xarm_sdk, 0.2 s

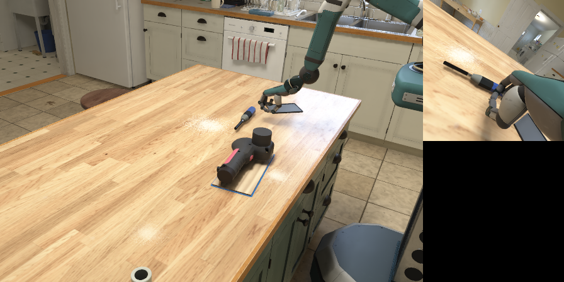R 596 68 44, 14 15 -98, 99 -10 12, 0, tips 18 39 106, 20 52 108, 7 45 63. Base. Camera 78 1395 653, 45 -76 -47, -85 -52 4
arm.set_servo_cartesian([596.3, 68.3, 43.9, 172.9, -9.2, 85.6])
arm.set_gripper_position(0)
arm.move_thumb(17.8, 39.4, 106.1)
arm.move_index(19.5, 51.9, 107.7)
arm.move_middle(6.8, 45.4, 63.0)
base.move(0.0, 0.0, 0.0)

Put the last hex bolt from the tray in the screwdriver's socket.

arm.set_servo_cartesian([608.2, 122.2, 44.0, 168.1, -10.4, 91.4])
arm.move_thumb(18.6, 42.6, 104.6)
arm.move_index(20.1, 48.4, 105.4)
arm.move_middle(6.8, 44.9, 63.2)
